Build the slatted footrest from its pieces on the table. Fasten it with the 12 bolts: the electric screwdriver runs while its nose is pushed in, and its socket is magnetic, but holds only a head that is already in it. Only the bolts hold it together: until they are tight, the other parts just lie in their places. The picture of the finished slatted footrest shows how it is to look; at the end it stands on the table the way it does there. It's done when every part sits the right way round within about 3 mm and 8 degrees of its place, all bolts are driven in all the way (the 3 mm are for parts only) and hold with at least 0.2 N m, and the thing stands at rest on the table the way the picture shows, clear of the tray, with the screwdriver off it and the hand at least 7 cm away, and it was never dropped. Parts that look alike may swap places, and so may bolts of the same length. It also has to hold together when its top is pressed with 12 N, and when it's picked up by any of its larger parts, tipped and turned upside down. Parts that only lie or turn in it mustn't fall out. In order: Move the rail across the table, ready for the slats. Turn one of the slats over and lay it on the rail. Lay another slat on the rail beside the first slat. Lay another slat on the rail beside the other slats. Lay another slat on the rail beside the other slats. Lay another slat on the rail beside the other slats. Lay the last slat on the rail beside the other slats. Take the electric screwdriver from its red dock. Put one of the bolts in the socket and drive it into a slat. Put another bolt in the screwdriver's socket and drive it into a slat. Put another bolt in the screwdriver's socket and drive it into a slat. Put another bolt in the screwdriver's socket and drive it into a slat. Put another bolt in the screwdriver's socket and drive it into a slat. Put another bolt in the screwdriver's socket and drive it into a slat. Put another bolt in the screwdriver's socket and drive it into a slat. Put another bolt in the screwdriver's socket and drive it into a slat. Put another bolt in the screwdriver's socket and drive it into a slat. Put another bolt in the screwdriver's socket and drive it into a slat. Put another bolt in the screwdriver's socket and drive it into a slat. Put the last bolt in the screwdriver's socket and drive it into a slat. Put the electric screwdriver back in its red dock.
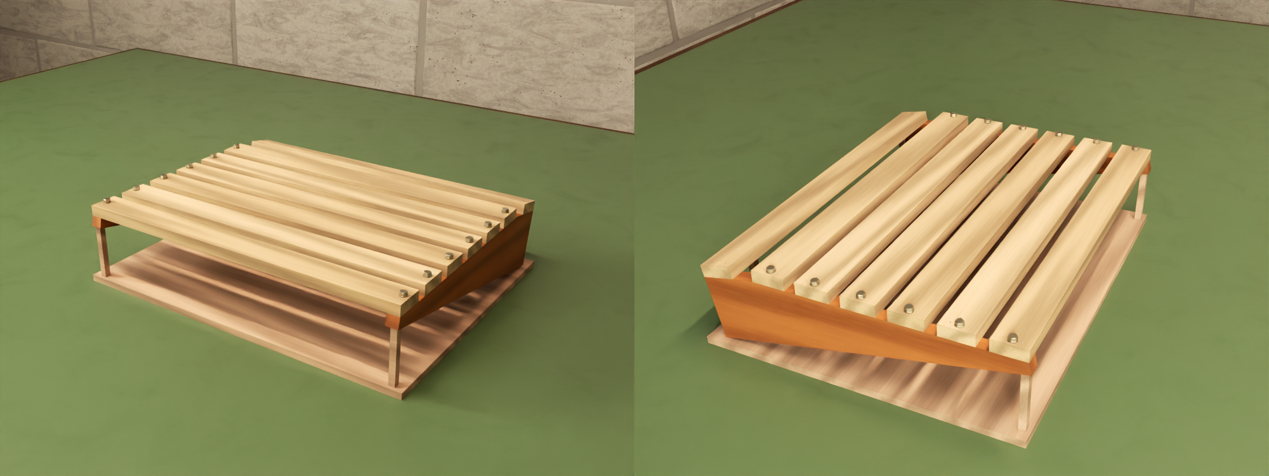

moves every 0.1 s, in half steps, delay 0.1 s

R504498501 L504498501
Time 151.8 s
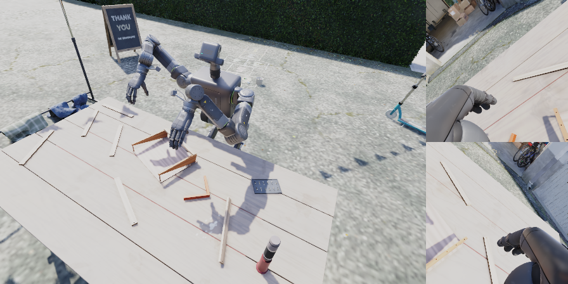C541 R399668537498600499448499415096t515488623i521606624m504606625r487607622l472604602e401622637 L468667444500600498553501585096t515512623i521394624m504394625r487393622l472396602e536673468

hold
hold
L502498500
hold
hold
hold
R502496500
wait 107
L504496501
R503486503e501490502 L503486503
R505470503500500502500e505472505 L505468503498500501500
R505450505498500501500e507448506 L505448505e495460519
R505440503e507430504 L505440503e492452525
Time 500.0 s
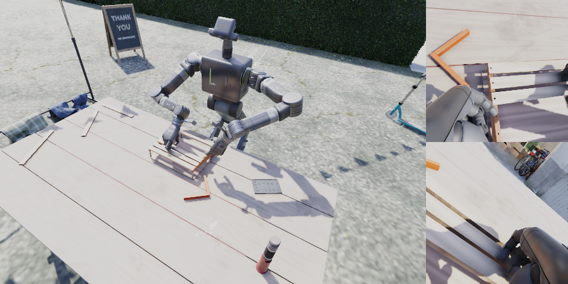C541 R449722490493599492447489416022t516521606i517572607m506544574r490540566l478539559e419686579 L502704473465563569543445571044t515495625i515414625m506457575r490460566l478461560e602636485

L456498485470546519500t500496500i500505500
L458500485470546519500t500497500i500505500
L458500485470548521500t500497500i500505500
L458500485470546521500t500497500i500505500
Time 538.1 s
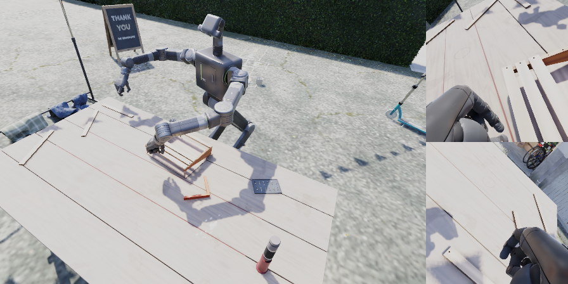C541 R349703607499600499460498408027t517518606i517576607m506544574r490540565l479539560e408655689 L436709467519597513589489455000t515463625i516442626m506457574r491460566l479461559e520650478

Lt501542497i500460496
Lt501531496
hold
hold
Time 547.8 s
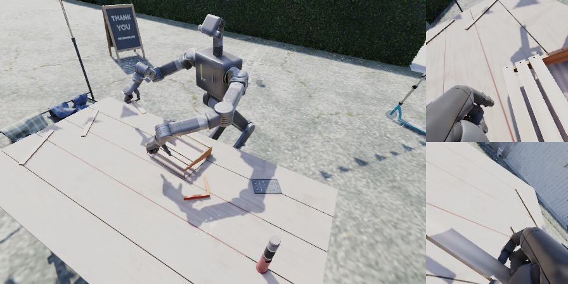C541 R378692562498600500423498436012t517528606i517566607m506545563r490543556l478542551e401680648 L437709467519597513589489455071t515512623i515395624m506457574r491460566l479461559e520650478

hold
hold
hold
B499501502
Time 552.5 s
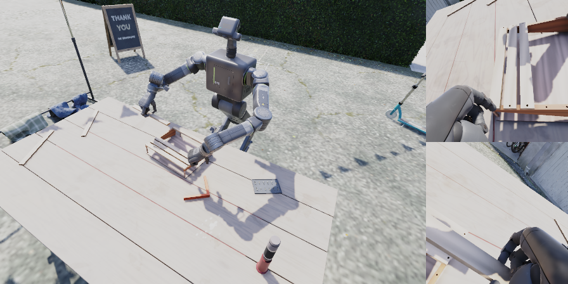C541 R414691526507600498436503423012t517528606i517566607m506545563r490543556l478542551e415681613 L488708450515596524598489483049t515496623i515406626m506457574r491460566l479461559e566656480

R528482445489520454500 L477480517538462497500t501490487i501511483
R533480442488522450500 L477478519540458498500t500495492i501509487
R534480445488522450500 L479478519540458498500t500497497i500503493
R536480445487522451500 L478478521540458498500t500498499i499499501
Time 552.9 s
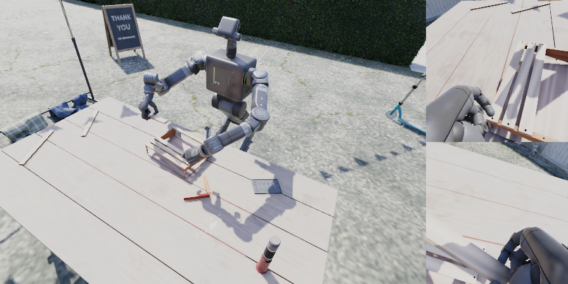C541 R420688515536593489430519432012t517528606i518566607m506545563r490543556l478542551e419683603 L483704454507587550599489506029t516484608i516422610m506457574r491460566l479461559e563657480

R536482447489522452500 L478478521540460498500t500496499i499501502m500500499r499500499l500500499
R534482447490522450500 L476478523540458496500t500493498i500505500m500500497r500500497l501500497
R532484446488522450500 L476478521540458496500t501490497i502510497r500500497
R533486444488522450500 L478480521540458496500t501488497i502512496m500500497r500500497
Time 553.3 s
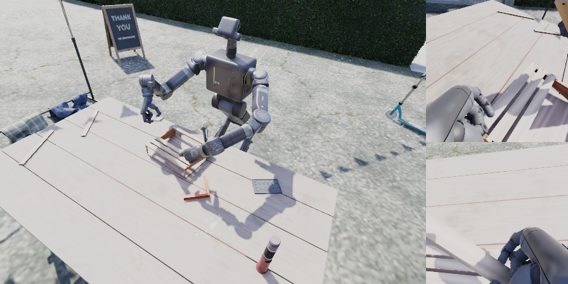C541 R429684502565571473431542441012t517528606i518566607m506545563r490543556l478542551e426687592 L477699459489567573592480533022t516478606i516425610m506457573r490460564l479461558e567661481

R535486443487522451500 L480480522540458498500t501492498i502510494m500500497r500500497l500500498
R537484441489522452500 L482478522540458498500t499510502i499493500m500500503r500500502l500500502
R539484444490522450500e538518470 L482480524540458498500r500499503l500500502
R538484446488522450500e529514483 L480478524540458498500
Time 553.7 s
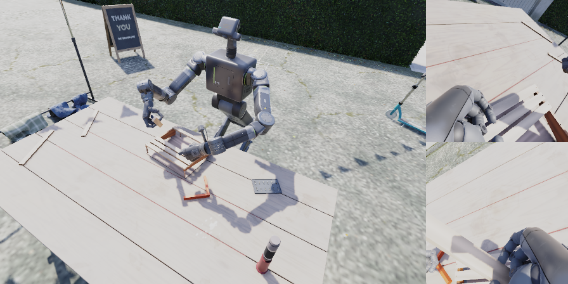C541 R437680489580543458440560447012t517528606i518566607m506545563r490543556l478542551e434690585 L472695463467546583580467550016t517475605i517430606m506457572r490460563l479461557e574665481

R535486449489522452500e518512494 L479480526540458496500r500500502l500500502
R533486452490520456500e511508497 L477478527540458496500t500501500
R529488460491516463500e509506496 L476480529540458496500e533496500
R522490470493512471500 L476478529540458498500
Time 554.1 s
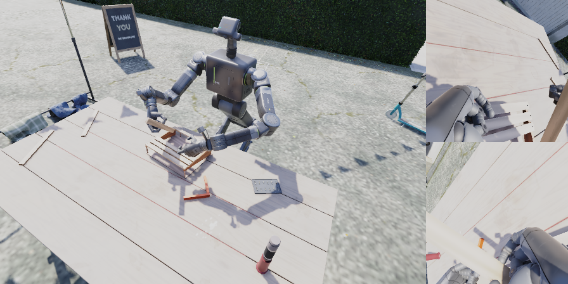C541 R444677479582517446452572450012t517528606i518566607m506545563r490543556l478542551e437692584 L468691467447527580565451559027t516483606i516424608m506457574r490460566l479461559e580666482

R513492481496508483500e505502497 L478478530540460498500
R506496493498504491500 L483482527536464497500
L484482523530468497500
R499498504 L490486516521476499500
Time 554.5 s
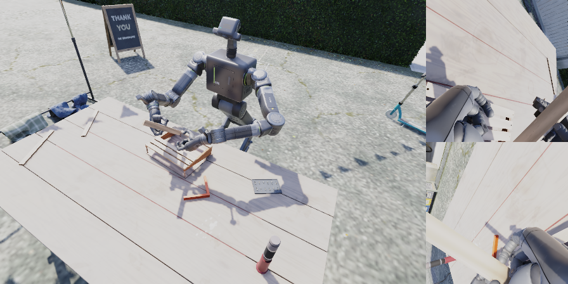C541 R447675474580503440460577450012t517528606i518566607m506545563r490543556l478542551e438693583 L463687472427508568547434559027t516482606i516424608m506457574r490460566l479461560e585663481

L492490515515484500500
hold
hold
hold
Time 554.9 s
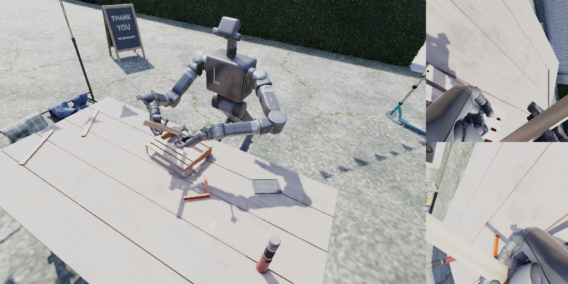C541 R447675474580503440460577450012t517528606i518566607m506545563r490543556l478542551e438693583 L461685474419502559539427557027t516482606i516424608m506457574r490460566l479461560e587661481

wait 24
L497498503
L494498507
L487498511
L479496517501498502500
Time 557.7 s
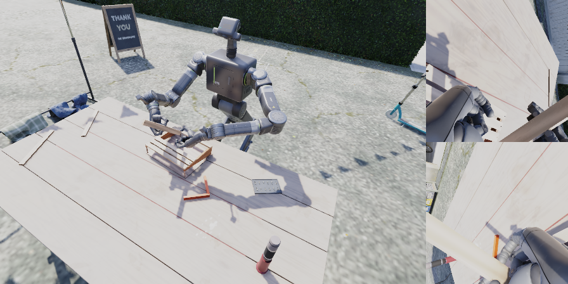C541 R447675474580503440460577450012t517528606i518566607m506545563r490543556l478542551e438693583 L461685474419502559539428557027t516482606i516424608m506457574r490460566l479461560e586661481

L469494523
L464496528501498502500
L462496530500498502500e466486496
L462498530500498502500
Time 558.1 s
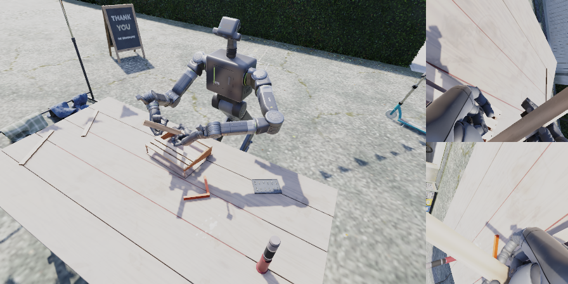C541 R447675474580503440460577450012t517528606i518566607m506545563r490543556l478542551e438693583 L455685478419500558540428556027t516482606i516424608m506457574r490460566l479461560e582661480

L466496529500498502500
L473500524
L479496517
L487496511
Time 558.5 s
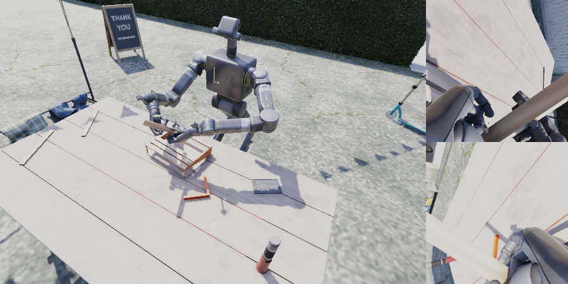C541 R447675474580503440460577450012t517528606i518566607m506545563r490543556l478542551e438692583 L448685483418499557540428557027t516482606i516424608m506457574r490460566l479461560e575658480

L492498506
hold
L499498504
hold
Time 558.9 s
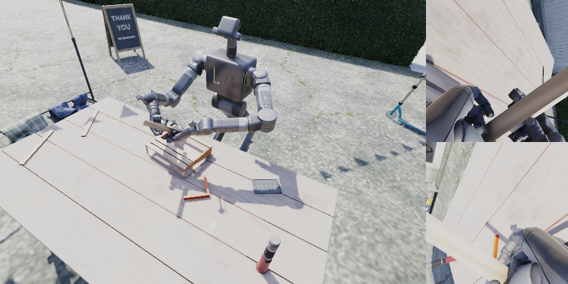C541 R447675474580503440460577450012t517528606i518566607m506545563r490543556l478542551e438692583 L446685484418499557540428557027t516482606i516424608m506457574r490460566l479461560e574658480

Lt501496500i501504500
Lt501495500i501505500
Li501505500
Li500504500
Lt500499500
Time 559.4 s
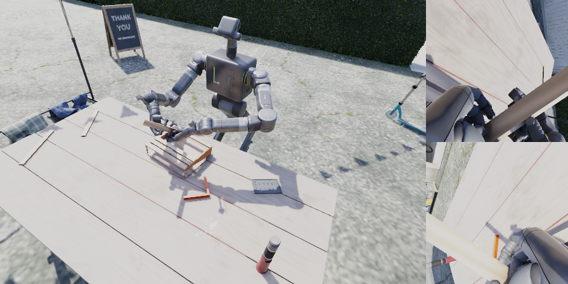C541 R447675474580503440460577450012t517528606i518566607m506545563r490543556l478542551e438692583 L446685484418499557540428557020t517478606i517429608m506457574r490460566l479461560e574658480

Lt500499500
Lt500501500
Lt500498499i500503499m500500499r500500499l500500499
Lt500495499i501507498m500500497r500500497l500500497
Lt501492498i502509497l501500497
Lt501492498i502508497m500500497r500500497
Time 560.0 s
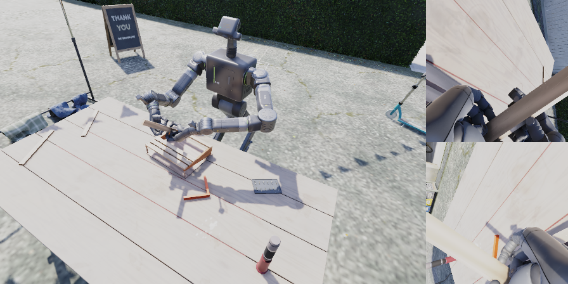C541 R447675474580503440460577450012t517528606i518565607m506545563r490543556l478542551e438692583 L446685484418499557540428557012t517474606i518435606m506457572r490460563l479461557e574658480

Lt501492498i501507498m500500497r500500497l501499498
Lm500500497l500500498
Li501508498m500500497r500500497l500500498
Lt501492497m500500497r500500497l500500498
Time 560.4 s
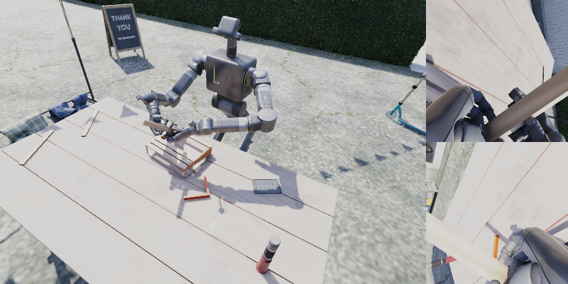C541 R447675474580503440460577450012t517528606i518566607m506545563r490543556l478542551e438692583 L446685484418499557540428557011t517472606i518436607m506457569r491460561l479460555e574658480

Li502509497m500500497l500499498
Lm500500497r499499498l500499498
Lm500500497r499499498l500499498
Lm500499498
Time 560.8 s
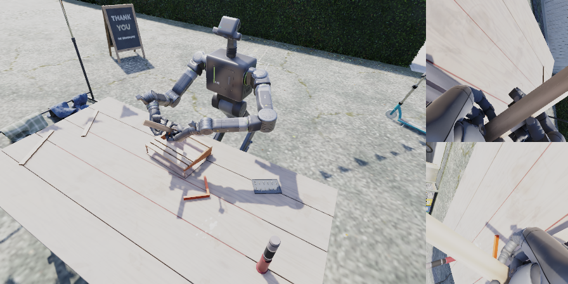C541 R447675474580503440460577450012t517528606i518566607m506545563r490543556l478542551e438692583 L446685484418499557540428557010t517472606i519436608m506457565r490460558l479460553e574658480

Lr500499499l500499499
Li501510496m500499499l500499499
Lm500499499r500498499
hold
Li501509496
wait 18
Lt500493497
hold
hold
Lt501493497
Rt500503499i500497499
Rt500499500i500500501
Ri500501500
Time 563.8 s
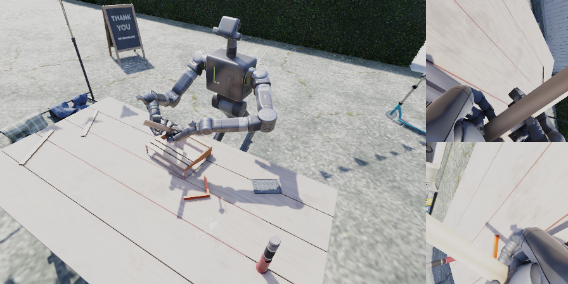C541 R447675474580503440460577450012t517528606i517566607m506545563r490543556l478542551e438692583 L446685484418499557540428557011t517471606i518436607m506455563r490457556l478458551e574658480

Rt500498500i500502500
Rt500498500i500502499
hold
Ri500501500
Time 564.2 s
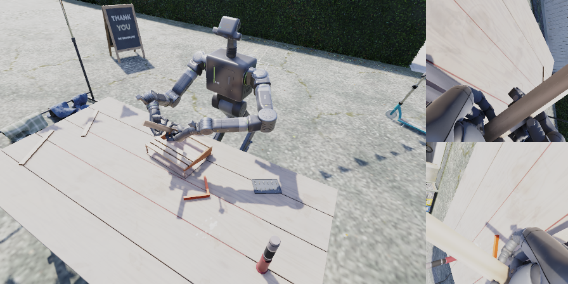C541 R447675474580503440460577450016t517526606i517568607m506545563r490543556l478542551e438692583 L446685484418499557540428557011t517471606i518436607m506455563r490457556l478458551e574658480

hold
Rt499494500i499506500m500499503r500499502l500499502
Ri499506500m500499507r500499504
Rm500498507r501497505l501498506
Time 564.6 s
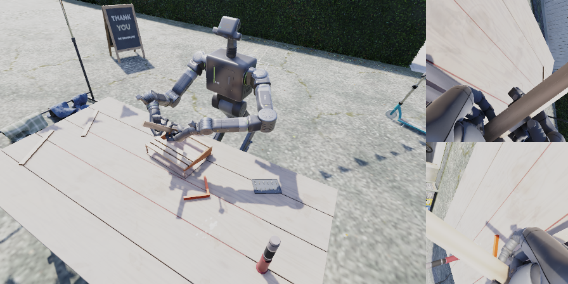C541 R447675474580503440460577450018t517524606i517570607m506545563r490542556l478542551e438692583 L446685484418499557540428557011t518472606i518436608m506455563r490457556l478458551e574658480

Ri500501501m500500506r500499506l501499503 Lt500493497
R499498504t500497500i500502500m500500505r500500504l501498504
R494498507r500501503l501499503e486496507
R484498513r500500502
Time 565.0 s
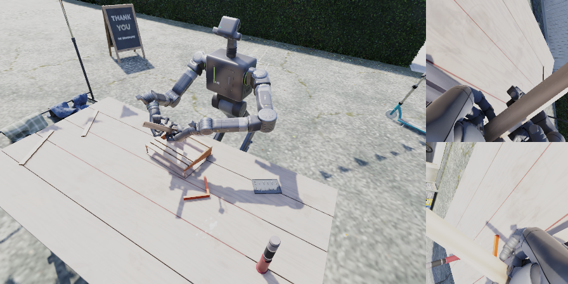C541 R447675474580503440460577450026t516518606i517575607m506543573r490541563l479539557e437692584 L446685484418499557540428557011t518472606i518436607m506455563r490457556l478458551e574658480

R474498522r500500502l500500502
R463498532500498502500
R453500540499496504500r500500501l500500501
R450502541500488510500 L501498502
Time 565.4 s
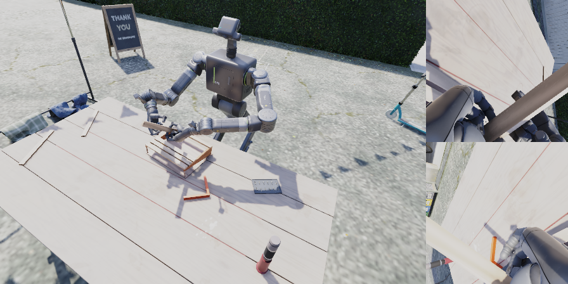C541 R442675477580503441460577450028t516517607i516576607m506543574r490541565l479539559e435692587 L446685484418499557540428557011t518472606i518436607m506455563r490457556l478458551e574658480

R455504538500478516500 L501500502499500498500
R463502534500468525500 L505502503491504496500
R467506531500460531500 L510504502482508491500
R472508530501454537500 L516508502470512486500
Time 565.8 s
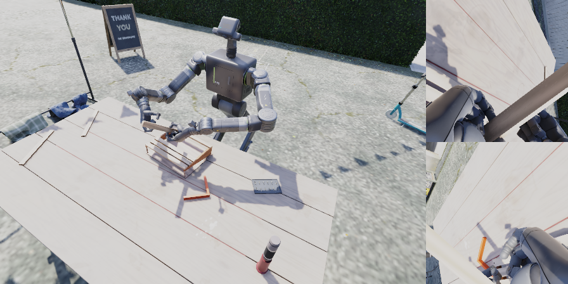C541 R433677485587512452459573444028t516517607i516576607m506543574r490541566l479539559e429688590 L447685484418502558539429558011t518472606i518436607m506455563r490457556l478458551e574658480

R472510530500450539500 L522512503461516482500
R474508529500450539500e475432477 L525516506454520478500e498456493
R476510531499450537500 L527516507451522475500
R473508532499452539500 L527518507447522474500i502510495
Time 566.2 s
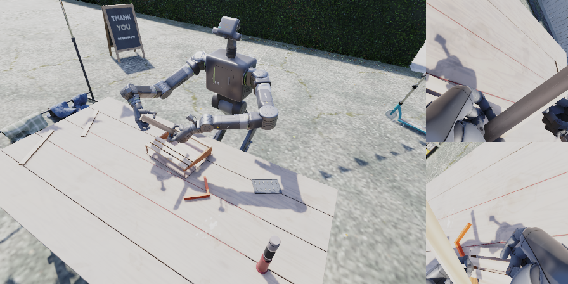C541 R427680492592535482463563432028t516517607i516576607m506543574r490541566l479539559e423676585 L451689485426525563538440570011t518472606i518436608m506455563r490457556l478458551e575652479

R476508531500452539500 L527520509447522474500
R478506530500450539500 L526518511447522474500
R480508530500450539500 L526516511449522475500
R480510530499450539500 L526518511449522475500
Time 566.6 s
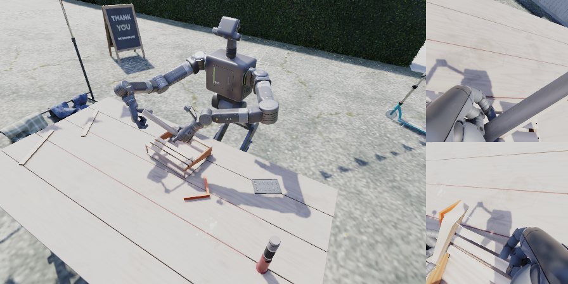C541 R421683499581558512473554421028t516517607i516576607m506543574r490541566l479539560e421665581 L457694485443559557541461582011t518472606i518436607m506455563r490457556l478458551e573643478

R480512530499452539500 L526520513449522475500e477464502
R482512531500452539500 L526520513447522474500
R482510532500452539500 L524520512449522475500
R483510533500452539500 L524528512452522476500
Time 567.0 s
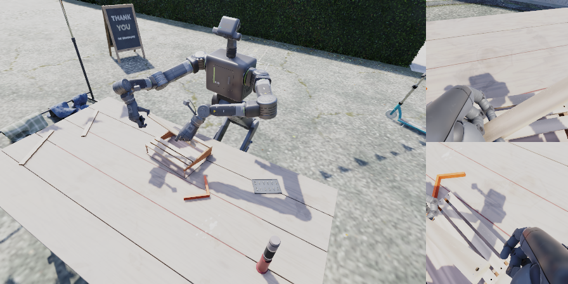C541 R415686506551578537490549413028t516517607i516576607m506543574r490541566l479539559e421658578 L463699486466588534551486585011t517471606i518436607m506455563r490457556l478458551e568635478

R483510533499450537500 L520532509456518479500
R483510533499450537500 L516536508467514485500
R483512535501452537500 L512538509476510490500e477504502
R485512535501456535500 L509536506487506493500
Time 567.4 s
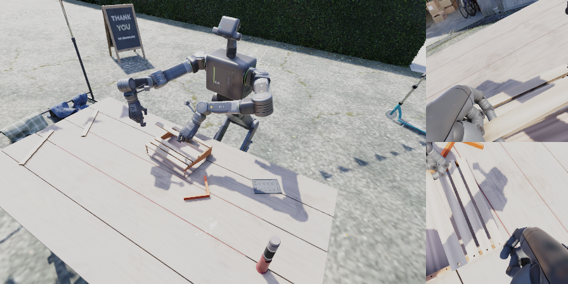C541 R411689512519586548505548412028t516517607i516576607m506543574r490541566l479539559e419658580 L467705486480597514559501581011t517471606i518436607m506455563r490457556l478458551e564635479

R488512532500460531500 L503526503
R489508526500468525500e485502527 L502516500
R494506517500478516500
R500502510500488510500
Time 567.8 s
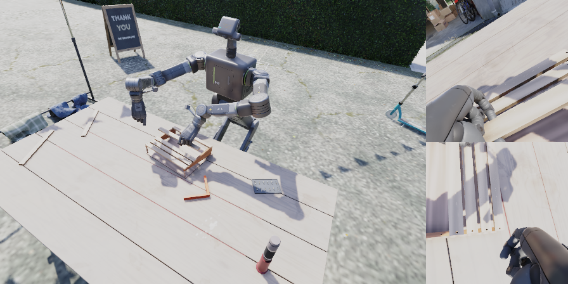C541 R406692518487586549518551416028t516517607i516576607m506543574r490541566l479539559e416660586 L468711487483598509561503579011t517471606i518436607m506455563r490457556l478458551e562637479

hold
R501498502
hold
hold
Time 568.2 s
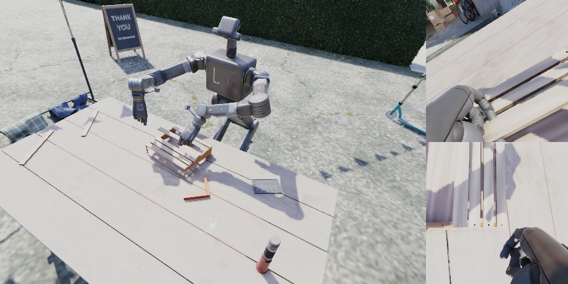C541 R406692519480585548521551417028t516517607i516576607m506543574r490541566l479539559e415660588 L468711487483598509561503579011t517471606i518436607m506455563r490457556l478458551e562637479

hold
hold
hold
hold
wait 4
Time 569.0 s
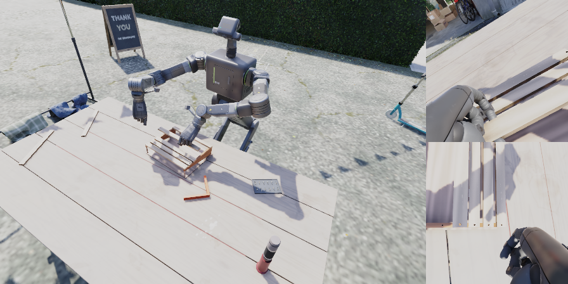C541 R406692519480586548521551417028t516517607i516576607m506543574r490541566l479539559e415660588 L468711487483598509561503579011t517471606i518436607m506455563r490457556l478458551e562637479

Li501509496
hold
hold
hold
hold
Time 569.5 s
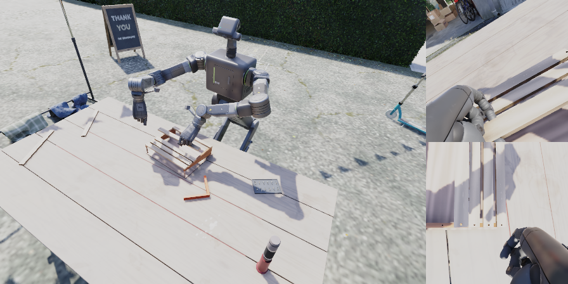C541 R406692519480586548521551417028t516517607i516576607m506543574r490541566l479539559e415660588 L468711487483598509561503579011t517471606i518436607m506455563r490457556l478458551e562637479

hold
hold
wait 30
R500500502499500498500 L501500502
R497506505495500495500 L501506502498500501500
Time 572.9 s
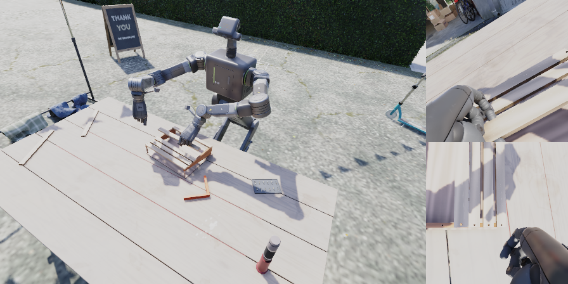C541 R406692519481586548521551417028t516517607i516576607m506543574r490541566l479539559e415660588 L468711487483598509561503579011t517471606i518436607m506455563r490457556l478458551e562637479

R491516512489502487500 L502514500497500503500
R485526517483504479500 L502520500497502503500
R480534522478506472500 L502524500499502504500
R477544525473508468500 L501524502497502503500
